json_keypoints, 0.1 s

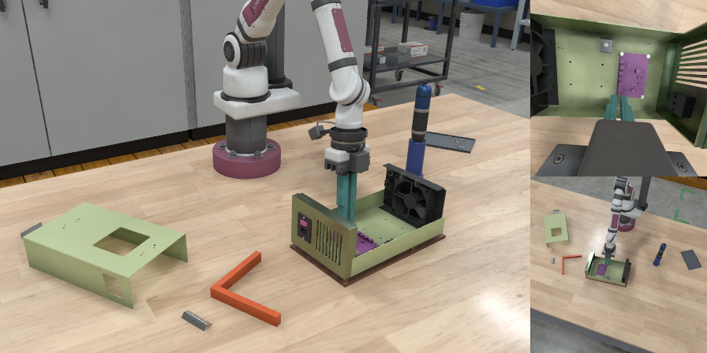R 393 9 46, 13 -6 -99, 10 -99 7, 6. Camera 1120 -579 583, -78 44 -44, 49 87 0
{"arm": {"points": [377.2, 16.4, 165.0, 391.9, 22.3, 45.4, 394.5, -3.7, 47.3]}}

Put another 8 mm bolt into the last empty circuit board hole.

{"arm": {"points": [375.7, 15.9, 163.2, 391.1, 19.7, 43.8, 393.0, -0.4, 45.1]}}
